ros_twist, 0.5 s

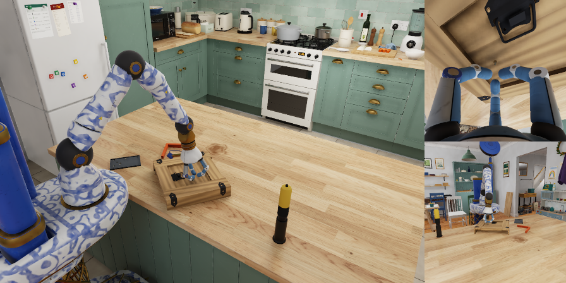R 475 -161 67, 7 -13 -99, 100 0 7, 14, tips 0 -15 132, 13 8 132, -13 8 133. Base. Camera -383 -873 868, 71 51 -49, 59 -81 0

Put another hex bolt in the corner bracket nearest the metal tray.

twist: {linear: {x: -0.010, y: 0.020, z: -0.021}, angular: {x: -0.29, y: -0.17, z: -0.05}}
gripper: {position: 0.015}
thumb: {thumb_x: 0.000, thumb_y: -0.002, thumb_z: 0.000}
index: {index_x: 0.000, index_y: 0.000, index_z: 0.000}
middle: {middle_x: 0.000, middle_y: 0.000, middle_z: 0.000}
cmd_vel: {linear: {x: 0.000, y: 0.000}, angular: {z: 0.000}}
